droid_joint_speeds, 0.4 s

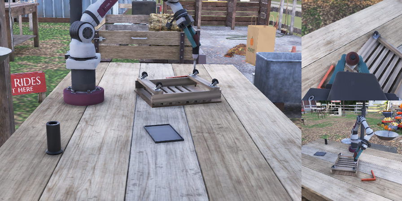R joints -40 43 70 -60 75 71, 494 234 213, 47 -34 -82, -59 -81 0, 29. Camera 271 -1607 475, 1 96 -28, 100 0 2

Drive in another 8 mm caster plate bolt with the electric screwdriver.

[0.00, 0.01, 0.02, 0.00, -0.02, 0.03, 1.00]
